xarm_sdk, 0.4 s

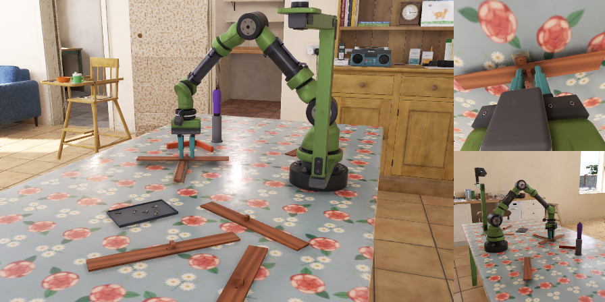R 445 -32 33, 0 0 -100, -93 -36 0, 25. Camera -163 1224 426, 33 -90 -27, -94 -35 0
arm.set_servo_cartesian([444.8, -31.9, 32.7, 180.0, -0.1, -69.0])
arm.set_gripper_position(228)

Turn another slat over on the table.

arm.set_servo_cartesian([444.1, -32.4, 40.6, 179.9, 0.0, -68.9])
arm.set_gripper_position(312)
